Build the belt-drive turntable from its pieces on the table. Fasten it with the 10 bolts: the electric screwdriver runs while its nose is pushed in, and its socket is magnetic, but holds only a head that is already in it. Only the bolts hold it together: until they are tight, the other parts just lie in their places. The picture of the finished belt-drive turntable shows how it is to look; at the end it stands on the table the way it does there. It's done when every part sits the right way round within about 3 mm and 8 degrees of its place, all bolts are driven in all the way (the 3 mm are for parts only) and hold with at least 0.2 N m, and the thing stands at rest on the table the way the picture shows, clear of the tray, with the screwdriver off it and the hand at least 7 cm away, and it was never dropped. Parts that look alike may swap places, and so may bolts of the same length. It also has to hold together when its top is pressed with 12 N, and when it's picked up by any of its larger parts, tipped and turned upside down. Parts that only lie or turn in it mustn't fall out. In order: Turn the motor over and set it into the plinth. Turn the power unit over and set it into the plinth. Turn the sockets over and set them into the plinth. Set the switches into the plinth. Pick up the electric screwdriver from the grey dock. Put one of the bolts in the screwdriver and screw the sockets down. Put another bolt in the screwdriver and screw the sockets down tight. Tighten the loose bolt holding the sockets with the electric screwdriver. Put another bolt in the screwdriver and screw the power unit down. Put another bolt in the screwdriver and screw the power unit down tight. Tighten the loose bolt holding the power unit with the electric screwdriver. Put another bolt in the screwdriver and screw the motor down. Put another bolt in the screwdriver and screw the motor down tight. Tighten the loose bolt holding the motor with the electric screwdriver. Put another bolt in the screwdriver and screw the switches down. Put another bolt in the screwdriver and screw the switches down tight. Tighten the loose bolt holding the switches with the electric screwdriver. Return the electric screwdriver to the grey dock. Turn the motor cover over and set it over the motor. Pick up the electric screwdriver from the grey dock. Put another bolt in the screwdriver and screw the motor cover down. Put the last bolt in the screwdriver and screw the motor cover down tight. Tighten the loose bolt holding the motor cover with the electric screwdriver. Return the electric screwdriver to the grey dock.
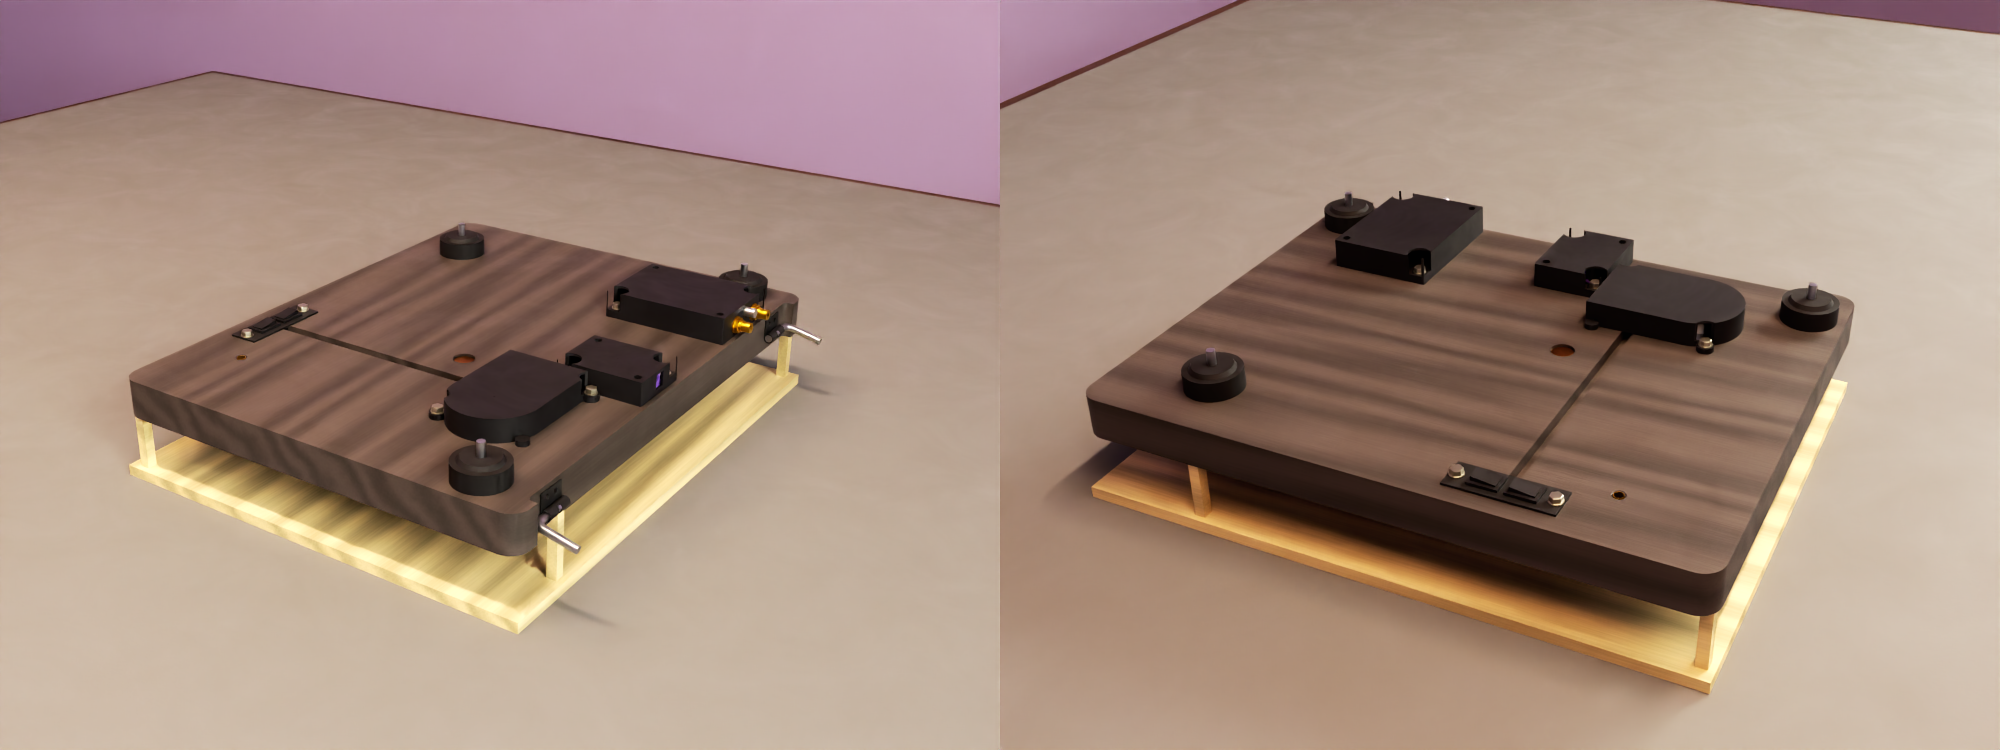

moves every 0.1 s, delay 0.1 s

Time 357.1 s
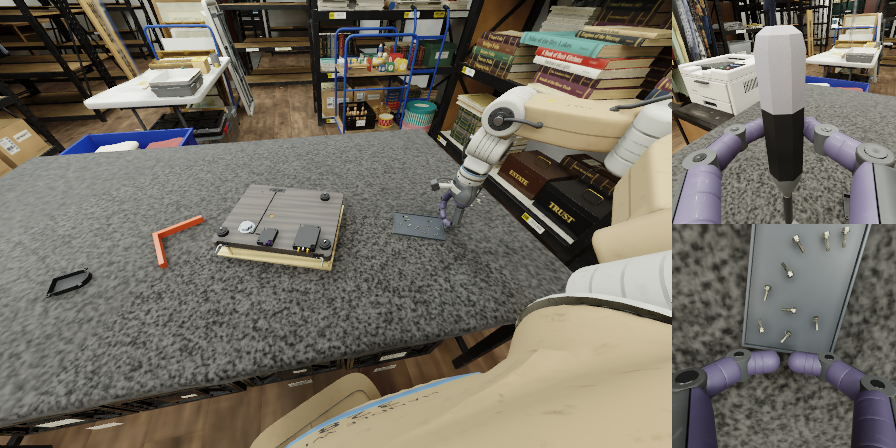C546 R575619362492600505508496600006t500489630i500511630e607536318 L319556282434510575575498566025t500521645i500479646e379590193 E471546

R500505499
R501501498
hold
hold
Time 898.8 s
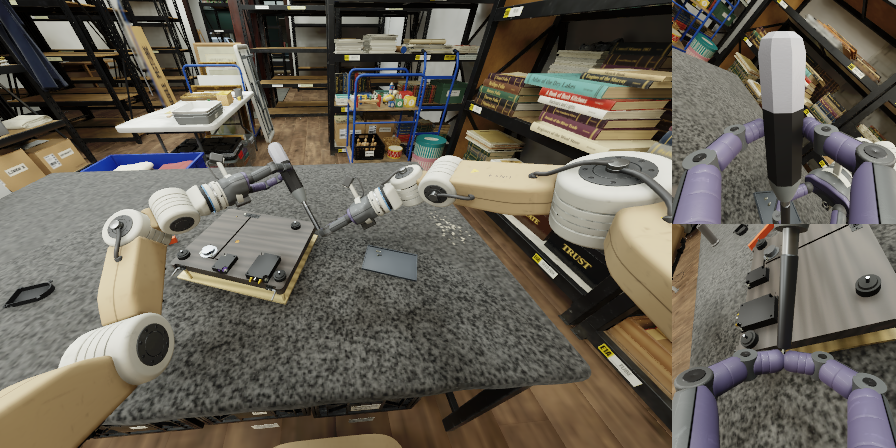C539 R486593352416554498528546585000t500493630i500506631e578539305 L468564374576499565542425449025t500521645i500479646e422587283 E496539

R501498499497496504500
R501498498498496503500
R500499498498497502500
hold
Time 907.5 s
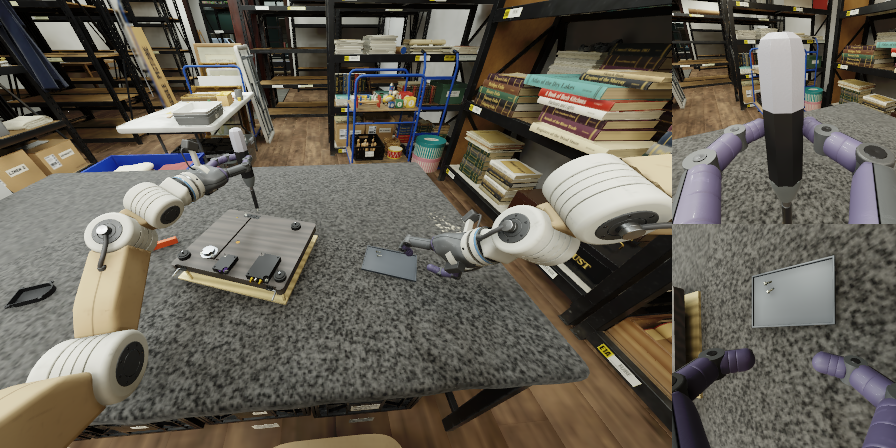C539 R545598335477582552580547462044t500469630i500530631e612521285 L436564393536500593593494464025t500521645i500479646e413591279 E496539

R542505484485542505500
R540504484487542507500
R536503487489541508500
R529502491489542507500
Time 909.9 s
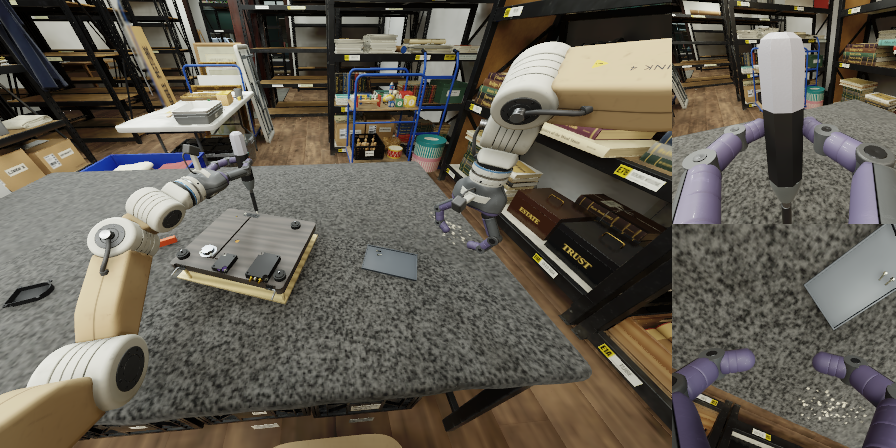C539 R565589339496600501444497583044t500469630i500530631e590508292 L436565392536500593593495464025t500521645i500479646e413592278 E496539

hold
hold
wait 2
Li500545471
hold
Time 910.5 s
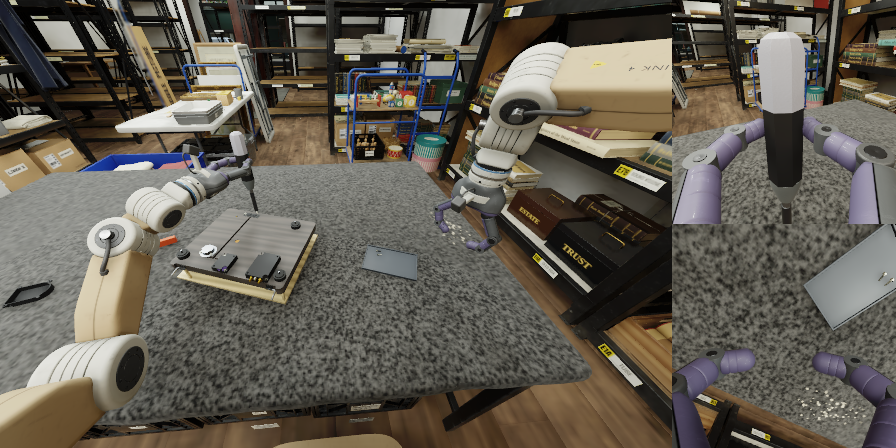C539 R564589339496600501444497583044t500469630i500530631e590508292 L436565392536500593593495464025t500521645i500479646e413592278 E496539

hold
Li500544472
hold
hold
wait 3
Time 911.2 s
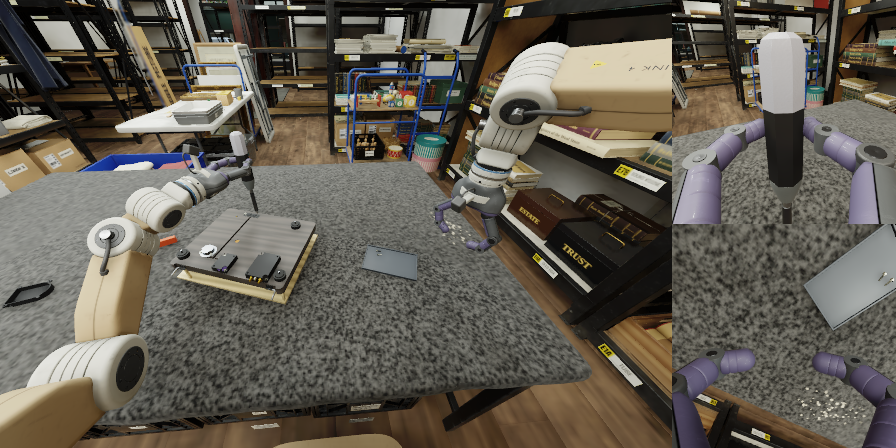C539 R564589339496600501444497583044t500469630i500530631e590508292 L436565392536500593593495464025t500521645i500480646e413592278 E496539

hold
hold
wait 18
L499500500
L499504501
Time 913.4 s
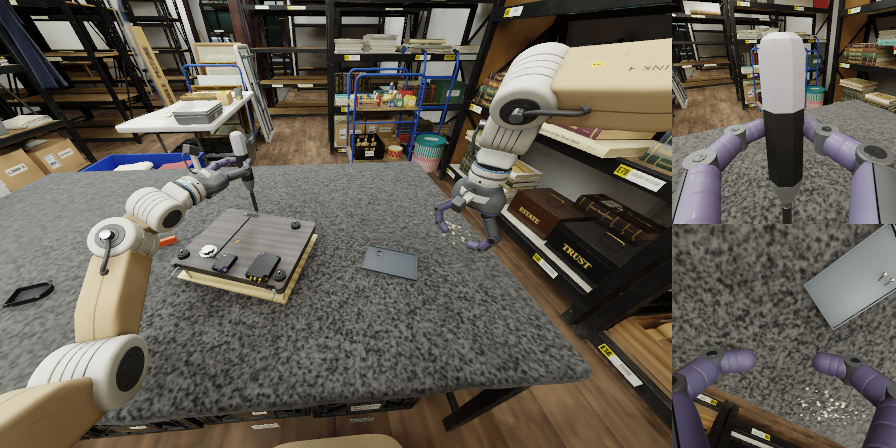C539 R564589339496600501444497583044t500469630i500530631e590508292 L436565392536500593593495464025t500521645i500480646e413592278 E496539

L499505501
L499504501
L499502500
hold
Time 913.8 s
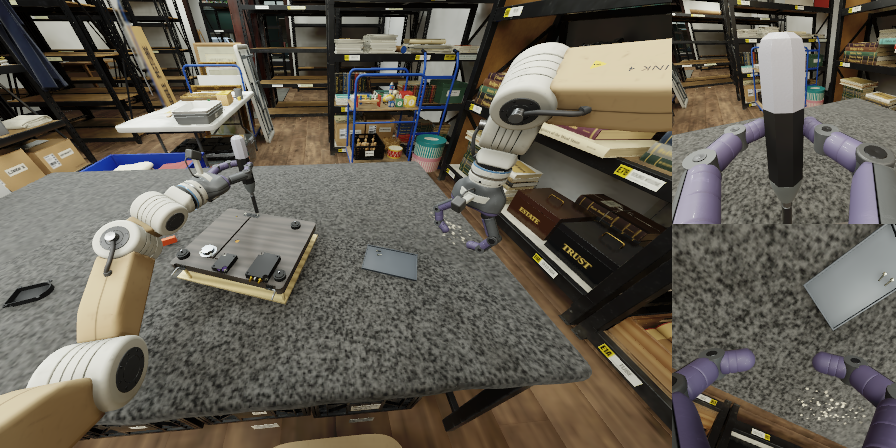C539 R564589339496600501444497583044t500469630i500530631e590508292 L436568394536500593593494464025t500521645i500480646e413592278 E496539

hold
hold
hold
hold
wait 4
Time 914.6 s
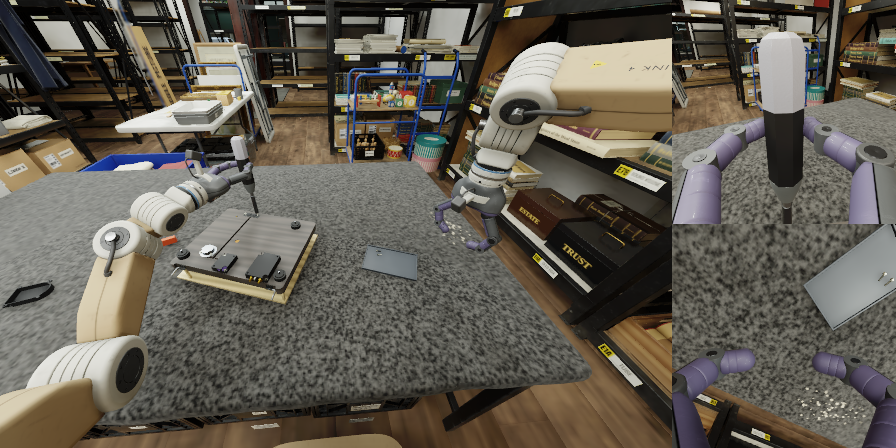C539 R564589339496600501444497583044t500469630i500530631e590508292 L436568394536500593593495464025t500521645i500480646e413592278 E496539

hold
hold
hold
Lt500471486
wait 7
L501498498
hold
hold
L500498498
L500499498
L500499499
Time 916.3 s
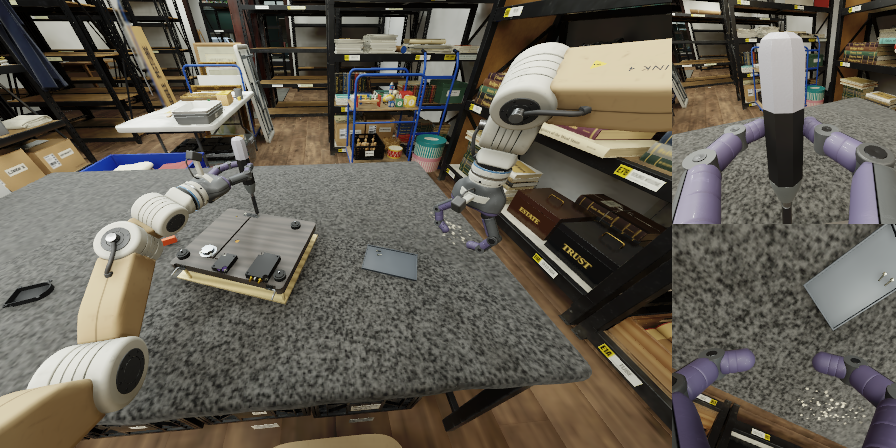C539 R564589339496600501444497583044t500469630i500530631e590508292 L436569393536500593593495464025t500521645i500480646e413592277 E496539

L500499499
hold
L500500498
hold
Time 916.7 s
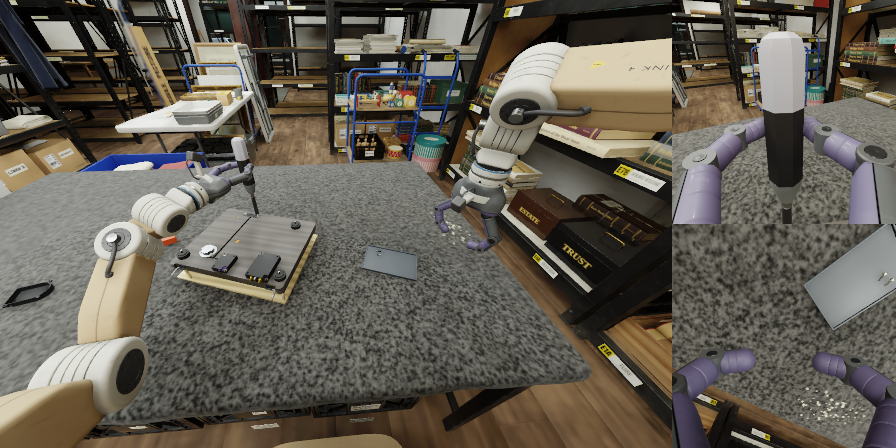C539 R564589339496600501444497583044t500469630i500530631e590508292 L436569394536500593593495464025t500521645i500480646e413592277 E496539

L500498499
hold
hold
hold
hold
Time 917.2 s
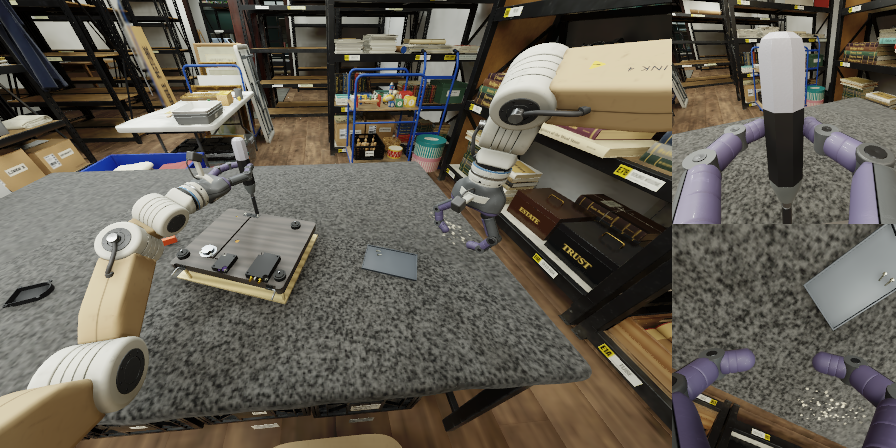C539 R564589339496600501444497583044t500469630i500530631e590508292 L436569394536500593593495464025t500521645i500480646e413592277 E496539

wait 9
L500497498
L500496498i500544473
L500495499
hold
hold
hold
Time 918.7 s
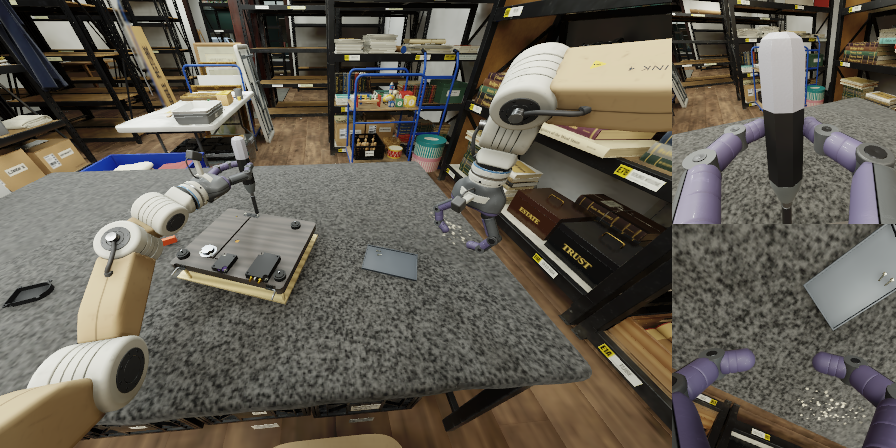C539 R564589339496600501444497583044t500469630i500530631e590508292 L436568394536500593593495464025t500521645i500480646e413592278 E496539

hold
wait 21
L500498499
L500499499
L500499498
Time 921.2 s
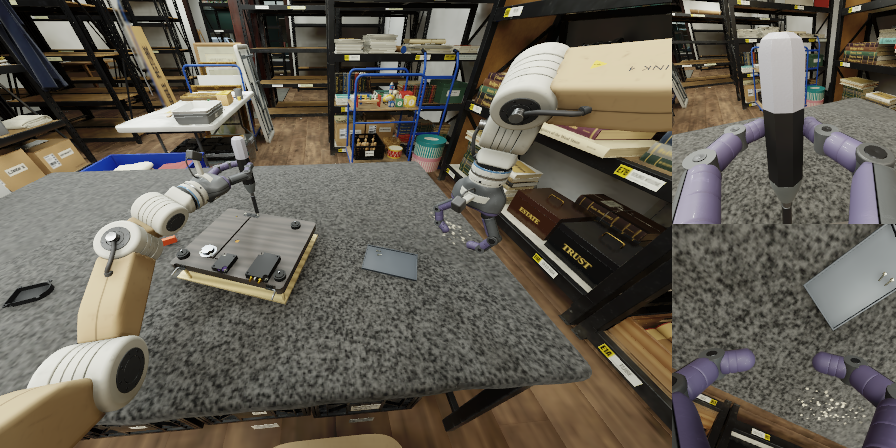C539 R564589339496600501444497583044t500469630i500530631e590508292 L436568394536500593593495464025t500521645i500480646e413592278 E496539

hold
L500498498
L500499499
L500499499
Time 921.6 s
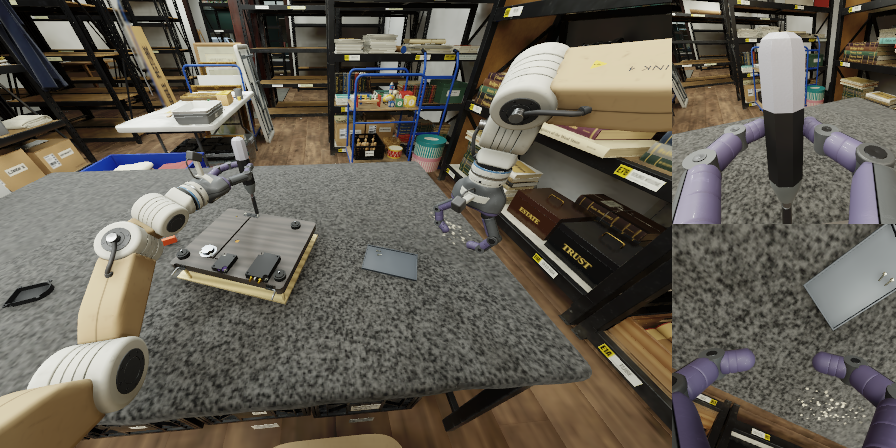C539 R564589339496600501444497583044t500469630i500530631e590508292 L436569394536500593593495464025t500521645i500480646e413592277 E496539

hold
L500498499
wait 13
L500497498
L500496498
hold
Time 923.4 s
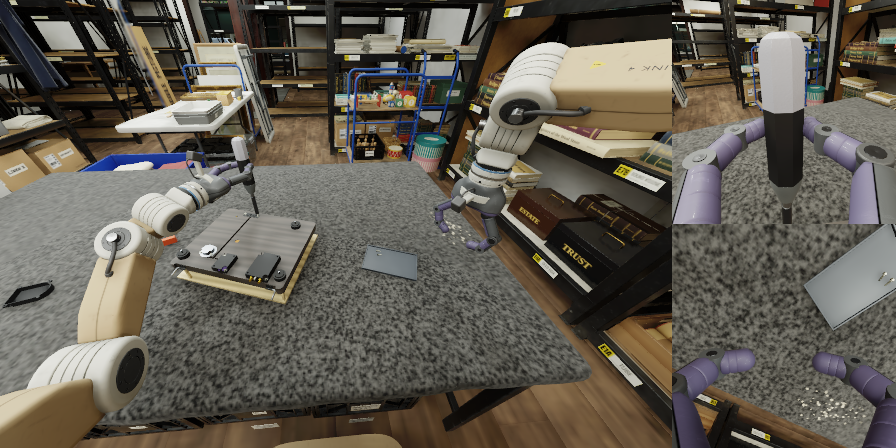C539 R564589339496600501444497583044t500469630i500530631e590508292 L436569394536500593593495464025t500521645i500480646e413592278 E496539

L499495499
hold
hold
hold
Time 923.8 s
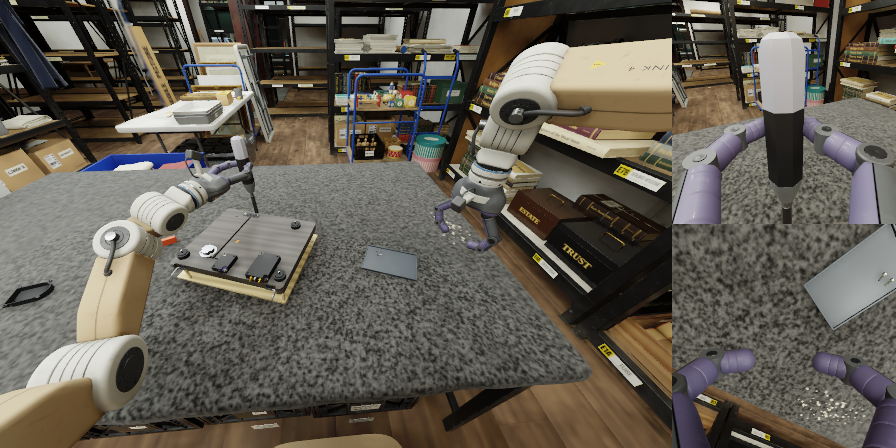C539 R564589339496600501444497583044t500469630i500530631e590508292 L436568394536500593593495464025t500521645i500480646e413592278 E496539

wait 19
L501498498
L501499498
hold
L500498499
L500499499
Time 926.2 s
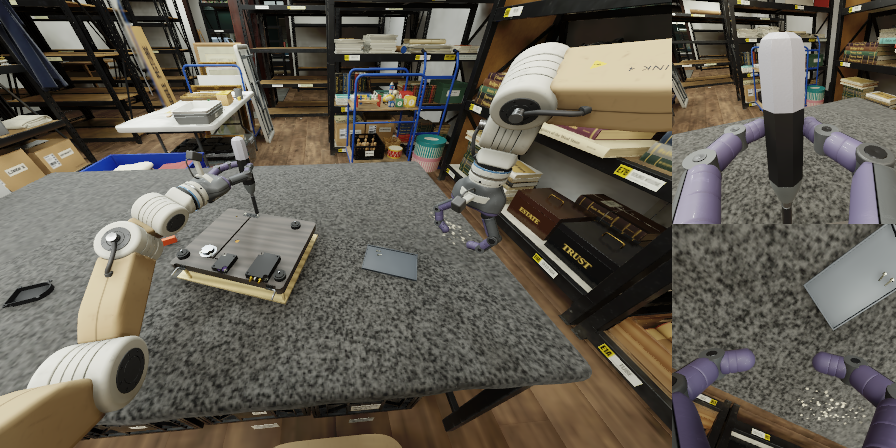C539 R564589339496600501444497583044t500469630i500530631e590508292 L436569394536500593593495464025t500521645i500480646e413592278 E496539

hold
L500499498
L500499498
hold
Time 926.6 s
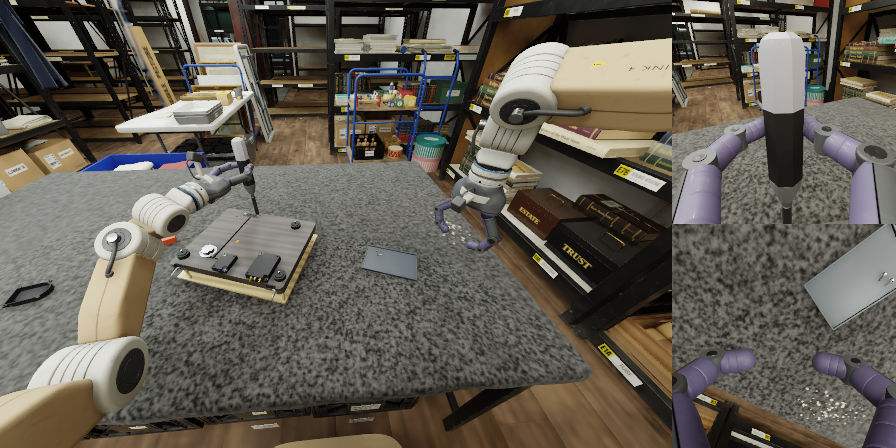C539 R564589339496600501444497583044t500469630i500530631e590508292 L436569394536500593593495464025t500521645i500480646e413592277 E496539

L500499499
hold
L501499498
L501500498t500470486
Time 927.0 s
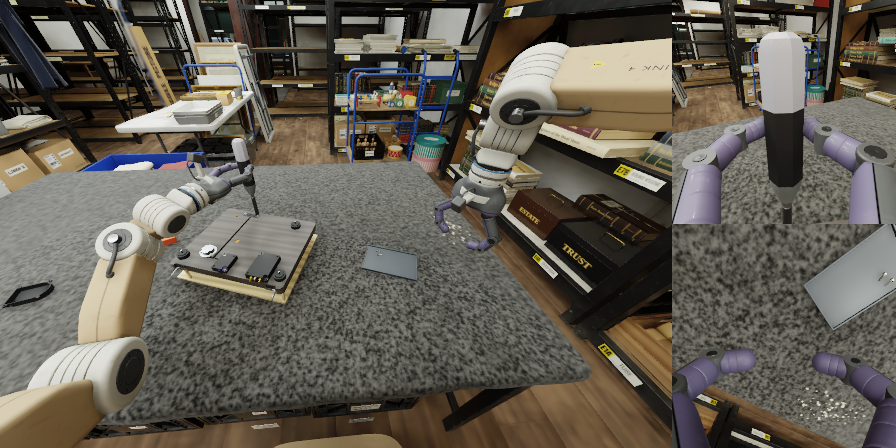C539 R564589339496600501444497583044t500469630i500530631e590508292 L436570394536500593593495464025t500521645i500480646e413592277 E496539

hold
L500499498
L499499498
hold
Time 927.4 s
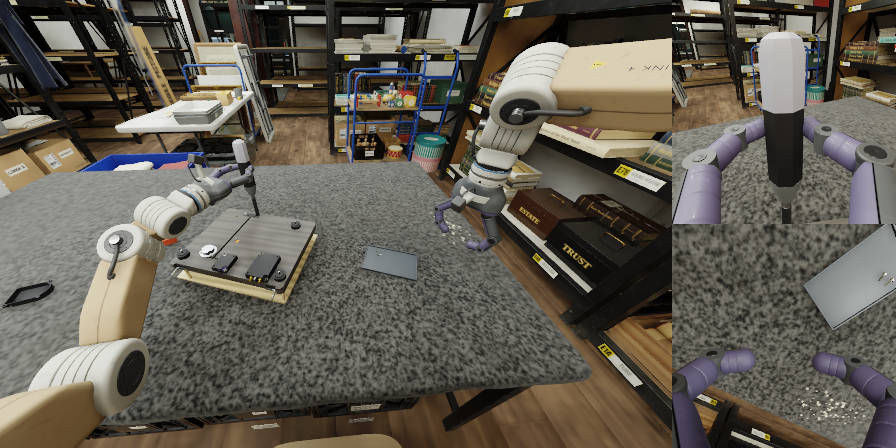C539 R564589339496600501444497583044t500469630i500530631e590508292 L436570394536500593593495464025t500521645i500480646e413593277 E496539

L500499499
L500500499
L500498498
hold
